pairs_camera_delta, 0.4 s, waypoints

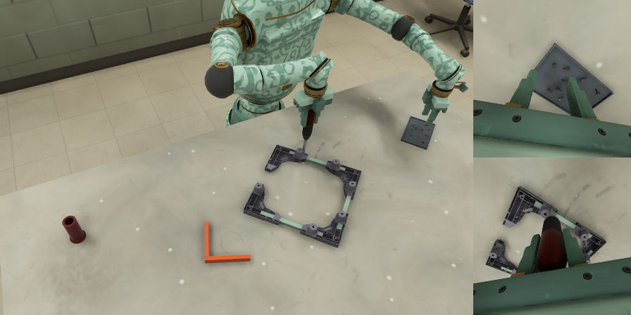R 236 -119 1308, 1 67 74, 93 -27 24, 32. L 720 -152 1518, 0 66 75, -7 75 -65, 46. Base. Camera 1086, 0 -66 -75

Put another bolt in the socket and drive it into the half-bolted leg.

R: position x=-1 y=-2 z=+1 rotation rx=+0.0 ry=+0.0 rz=+0.0 grip=-32 | L: position x=+0 y=+0 z=+0 | base forward=+0 left=+0 turn_left=+0.0
